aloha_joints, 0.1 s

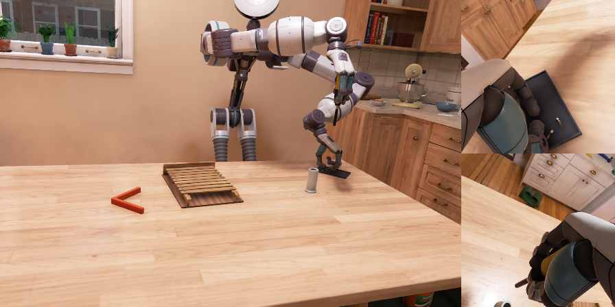R joints 112 11 -80 70 56 -91 70, 882 77 382, -11 1 -99, 96 -25 -11, 22, tips 22 38 153, 34 80 154, 10 81 154. L joints 82 54 -96 116 21 -79 122, 633 241 6, 11 -13 -99, -75 -66 0, 0, tips 24 -43 133, 27 -74 135, 8 -54 93. Torso joints 490. Base. Camera 2050 -702 539, -91 30 -29, 29 96 8
[1.427, 0.945, -1.676, 2.020, 0.367, -1.384, 2.135, 0.00, 0.024, -0.043, 0.133, 0.027, -0.074, 0.135, 0.008, -0.054, 0.093, 1.950, 0.197, -1.390, 1.229, 0.985, -1.588, 1.229, 0.18, 0.022, 0.038, 0.153, 0.034, 0.080, 0.154, 0.010, 0.081, 0.154, 0.490, 0.000, 0.000, 0.000]

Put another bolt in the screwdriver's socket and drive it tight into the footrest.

[1.419, 0.942, -1.677, 2.012, 0.359, -1.377, 2.138, 0.00, 0.024, -0.043, 0.133, 0.027, -0.074, 0.136, 0.008, -0.054, 0.092, 1.950, 0.197, -1.389, 1.230, 0.985, -1.589, 1.229, 0.06, 0.024, 0.060, 0.146, 0.032, 0.069, 0.150, 0.008, 0.069, 0.150, 0.490, 0.000, 0.000, 0.000]
